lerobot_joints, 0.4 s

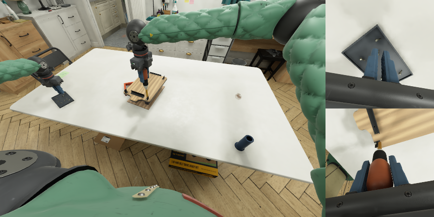R joints 103 5 -98 100 -78 82 18, 621 245 235, 0 -2 -100, 96 -26 0, 35. L joints 44 91 -60 85 93 -73 8, 575 882 39, 0 0 -100, 26 -97 0, 9. Torso joints 609. Camera 136 28 604, 63 15 -76, 24 -97 0
{"right_j1.pos": 103.3, "right_j2.pos": 5.2, "right_j3.pos": -98.0, "right_j4.pos": 99.7, "right_j5.pos": -78.3, "right_j6.pos": 81.8, "right_j7.pos": 17.8, "right_grip.pos": 31, "left_j1.pos": 43.5, "left_j2.pos": 91.3, "left_j3.pos": -60.3, "left_j4.pos": 84.7, "left_j5.pos": 92.7, "left_j6.pos": -73.0, "left_j7.pos": 8.2, "left_grip.pos": 8, "t1.pos": 608.7}

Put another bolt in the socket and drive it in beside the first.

{"right_j1.pos": 103.3, "right_j2.pos": 4.9, "right_j3.pos": -98.1, "right_j4.pos": 99.4, "right_j5.pos": -78.3, "right_j6.pos": 81.9, "right_j7.pos": 17.8, "right_grip.pos": 0, "left_j1.pos": 43.5, "left_j2.pos": 91.3, "left_j3.pos": -60.3, "left_j4.pos": 84.7, "left_j5.pos": 92.7, "left_j6.pos": -73.0, "left_j7.pos": 8.2, "left_grip.pos": 8, "t1.pos": 608.7}
